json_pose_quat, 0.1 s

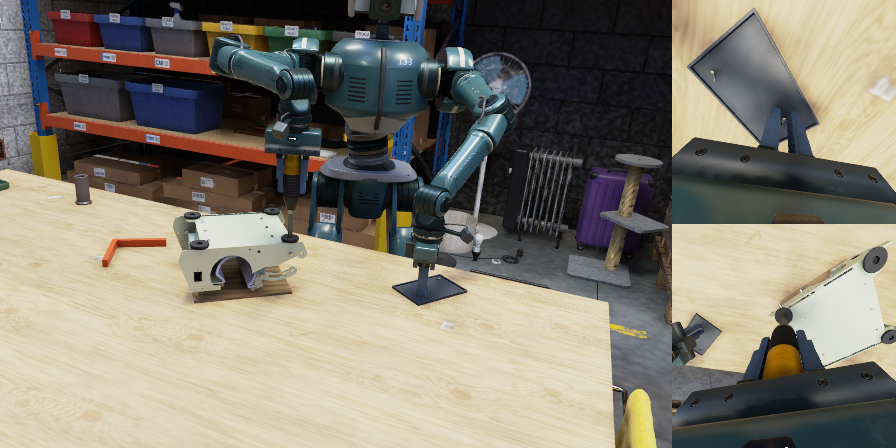R 563 -205 244, 0 0 -100, 0 -100 0, 35. L 552 95 18, 0 0 -100, 97 -22 0, 12. Base. Camera 1680 -133 579, -94 2 -35, 0 100 6
{"right": {"position": [0.563, -0.205, 0.244], "rotation": [0.001, 1.000, -0.002, -0.001], "gripper": 0.035}, "left": {"position": [0.552, 0.095, 0.018], "rotation": [0.002, -0.782, -0.623, -0.001], "gripper": 0.012}, "base": [0.000, 0.000, 0.000]}

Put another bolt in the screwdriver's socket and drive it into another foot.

{"right": {"position": [0.563, -0.206, 0.238], "rotation": [0.000, 1.000, -0.002, -0.001], "gripper": 0.000}, "left": {"position": [0.551, 0.089, 0.026], "rotation": [0.003, -0.796, -0.606, 0.004], "gripper": 0.019}}
